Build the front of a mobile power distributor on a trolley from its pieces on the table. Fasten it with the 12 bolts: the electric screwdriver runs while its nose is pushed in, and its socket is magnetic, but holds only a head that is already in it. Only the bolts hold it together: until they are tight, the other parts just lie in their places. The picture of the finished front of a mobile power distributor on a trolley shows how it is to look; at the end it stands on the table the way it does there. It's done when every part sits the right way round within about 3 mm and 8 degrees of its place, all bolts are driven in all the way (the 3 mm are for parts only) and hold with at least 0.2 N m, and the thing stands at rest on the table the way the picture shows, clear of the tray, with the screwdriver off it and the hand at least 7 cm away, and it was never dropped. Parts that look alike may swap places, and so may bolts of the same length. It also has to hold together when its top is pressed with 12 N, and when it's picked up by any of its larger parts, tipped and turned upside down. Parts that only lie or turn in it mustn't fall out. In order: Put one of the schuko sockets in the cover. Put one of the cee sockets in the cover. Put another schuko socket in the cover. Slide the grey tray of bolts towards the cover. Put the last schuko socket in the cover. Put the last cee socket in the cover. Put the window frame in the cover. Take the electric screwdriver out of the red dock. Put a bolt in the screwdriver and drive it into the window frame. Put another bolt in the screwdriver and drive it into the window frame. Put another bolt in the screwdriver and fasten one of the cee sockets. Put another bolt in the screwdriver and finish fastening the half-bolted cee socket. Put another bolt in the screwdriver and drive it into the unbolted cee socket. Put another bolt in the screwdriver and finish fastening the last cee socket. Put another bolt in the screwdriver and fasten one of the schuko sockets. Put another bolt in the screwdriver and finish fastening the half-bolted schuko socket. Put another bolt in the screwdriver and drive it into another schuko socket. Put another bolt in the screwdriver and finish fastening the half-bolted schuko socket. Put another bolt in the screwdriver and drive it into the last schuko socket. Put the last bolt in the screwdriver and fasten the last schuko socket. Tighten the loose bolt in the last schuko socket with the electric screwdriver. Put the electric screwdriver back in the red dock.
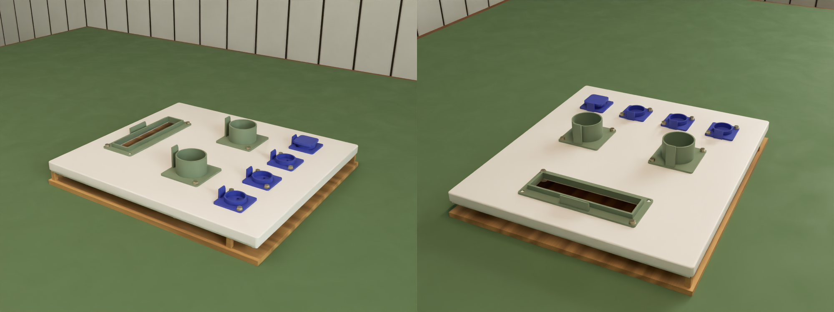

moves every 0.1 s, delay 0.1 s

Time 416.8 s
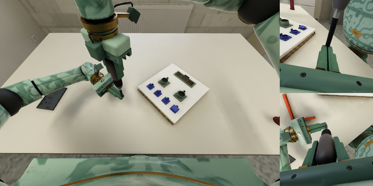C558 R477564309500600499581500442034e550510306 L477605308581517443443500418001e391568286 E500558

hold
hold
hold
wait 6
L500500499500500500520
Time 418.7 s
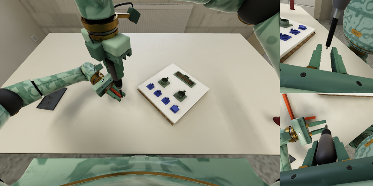C558 R477564309500600499581500442034e550510306 L477605308581517443443500418021e391568286 E500558

hold
hold
hold
hold
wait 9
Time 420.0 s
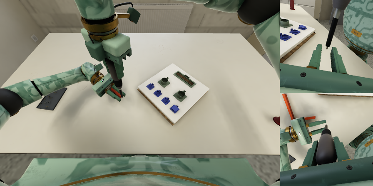C558 R477564309500600499581500442034e550510306 L477605308581517443443500418021e391568286 E500558

hold
hold
hold
hold
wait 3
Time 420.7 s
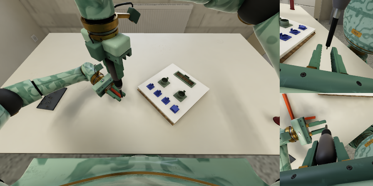C558 R477564309500600499581500442034e550510306 L477605308581517443443500418021e391568286 E500558

hold
hold
hold
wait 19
R503496500
